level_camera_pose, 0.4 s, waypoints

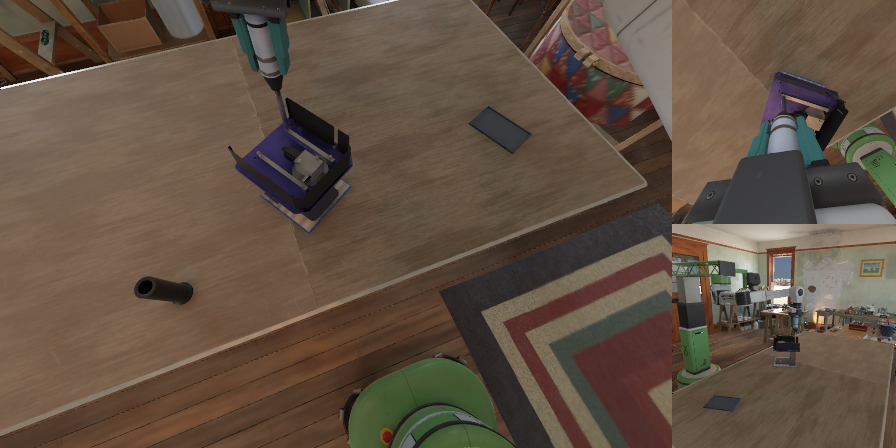R -104 260 379, 0 100 0, 99 0 -17, 36. Base. Head -20 68. Camera 555, 0 93 37, 100 0 0
R474565345500600500599500483036 B500500500 E500500

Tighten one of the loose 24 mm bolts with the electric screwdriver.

R475565345500600500599500483000 E499500
